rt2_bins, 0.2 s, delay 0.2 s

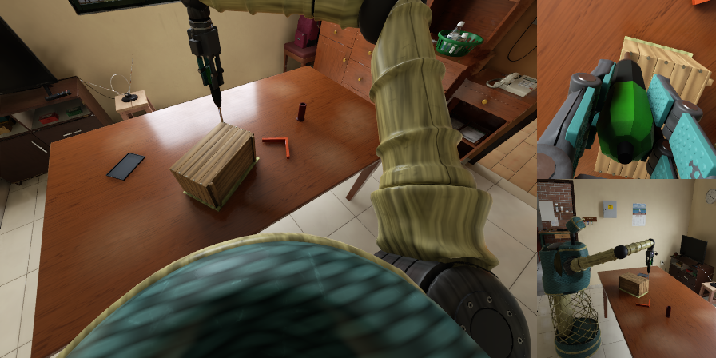R 835 -22 343, 0 2 -100, -74 -67 -2, 31. Base. Head -16 54. Camera 120 -19 676, 56 -17 -81, -28 -96 0

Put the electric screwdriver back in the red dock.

0 128 126 144 128 128 128 206 128 128 128 128 128
